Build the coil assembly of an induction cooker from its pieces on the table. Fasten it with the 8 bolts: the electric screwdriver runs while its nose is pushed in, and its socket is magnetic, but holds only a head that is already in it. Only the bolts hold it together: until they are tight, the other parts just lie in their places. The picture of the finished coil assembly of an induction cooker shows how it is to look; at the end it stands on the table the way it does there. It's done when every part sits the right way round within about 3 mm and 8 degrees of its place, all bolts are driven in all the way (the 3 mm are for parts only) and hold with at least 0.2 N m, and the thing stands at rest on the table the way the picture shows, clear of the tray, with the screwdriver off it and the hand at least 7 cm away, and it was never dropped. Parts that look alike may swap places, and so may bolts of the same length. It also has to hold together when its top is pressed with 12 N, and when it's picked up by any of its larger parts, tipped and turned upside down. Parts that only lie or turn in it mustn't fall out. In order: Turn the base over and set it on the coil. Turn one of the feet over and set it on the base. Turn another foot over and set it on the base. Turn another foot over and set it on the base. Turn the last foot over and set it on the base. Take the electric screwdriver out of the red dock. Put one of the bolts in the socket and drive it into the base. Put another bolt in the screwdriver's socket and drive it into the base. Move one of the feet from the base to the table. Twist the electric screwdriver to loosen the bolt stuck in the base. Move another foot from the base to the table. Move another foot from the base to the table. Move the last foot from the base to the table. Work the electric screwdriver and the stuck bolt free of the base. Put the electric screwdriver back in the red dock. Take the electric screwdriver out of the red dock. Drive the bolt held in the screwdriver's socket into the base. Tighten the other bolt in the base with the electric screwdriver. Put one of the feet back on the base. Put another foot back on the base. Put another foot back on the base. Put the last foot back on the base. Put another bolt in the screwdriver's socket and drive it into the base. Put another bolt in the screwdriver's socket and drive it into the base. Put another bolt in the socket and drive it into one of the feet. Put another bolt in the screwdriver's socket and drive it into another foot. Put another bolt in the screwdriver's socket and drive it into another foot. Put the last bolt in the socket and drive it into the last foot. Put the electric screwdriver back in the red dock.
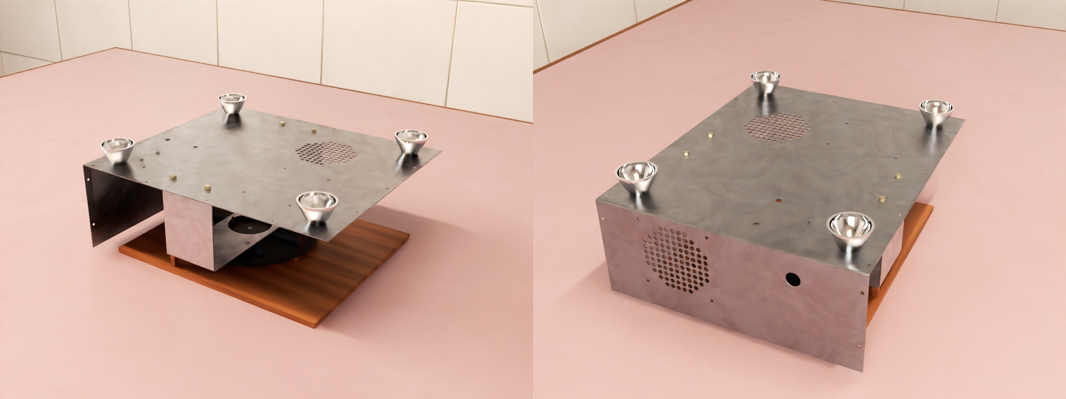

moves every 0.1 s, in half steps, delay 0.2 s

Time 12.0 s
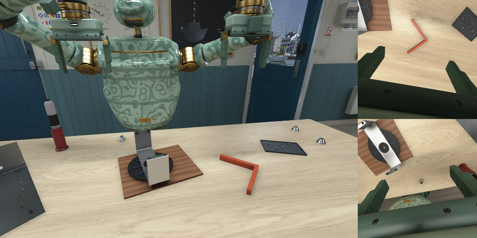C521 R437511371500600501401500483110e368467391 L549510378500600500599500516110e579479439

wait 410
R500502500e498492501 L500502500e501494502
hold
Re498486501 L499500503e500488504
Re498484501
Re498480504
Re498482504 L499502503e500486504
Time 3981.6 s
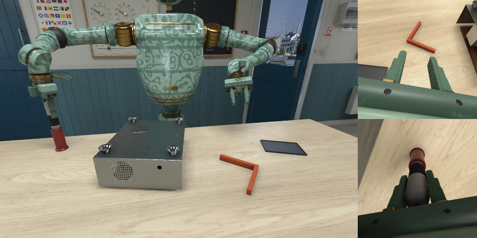C521 R375556404500600499582500442032e355478471 L562546412489555418404515523040e622492500

hold
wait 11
R501500502500500500529
hold
hold
hold
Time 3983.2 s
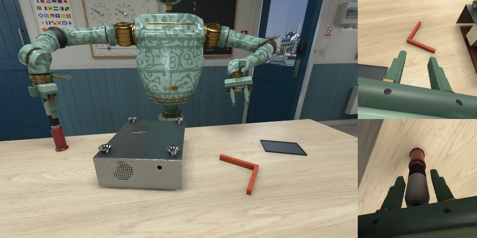C521 R376556404500600499582500442061e355478471 L562546412489556418404515523040e622492500

R498496501
R498486501
R498474501
R501456502
R501440502
R501432502
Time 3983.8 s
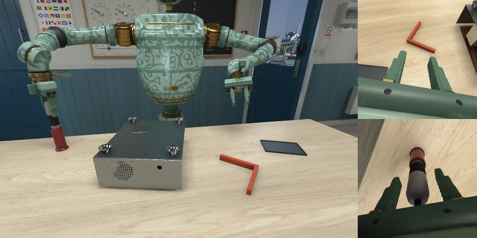C521 R375550404500600499582500442061e354477472 L562546412489556418404515523040e622492500

R501432502
R502434499
R501442497
R500458500
R500472500
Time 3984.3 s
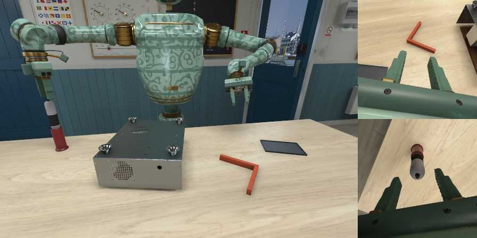C521 R376532404500600499582500442061e353474474 L562546412489555418404515523040e622492500

hold
hold
hold
hold
hold
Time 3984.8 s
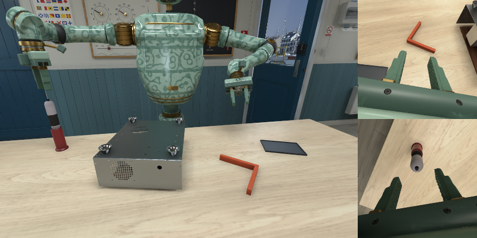C521 R376528404500600499582500442061e353473474 L562546412489556418404515523040e622492500

hold
hold
hold
hold
hold
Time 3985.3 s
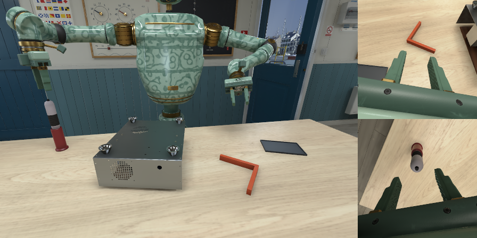C521 R376529404500600499582500442061e353473474 L562546412489556418404515523040e622492500

hold
hold
hold
hold
hold
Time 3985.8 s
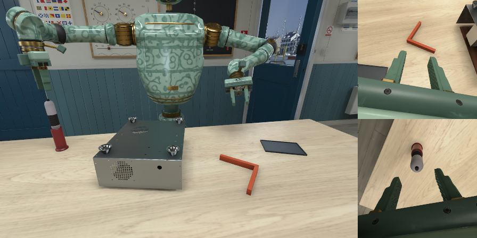C521 R376529404500600499582500442061e353473474 L562546412489556418404515523040e622492500

done
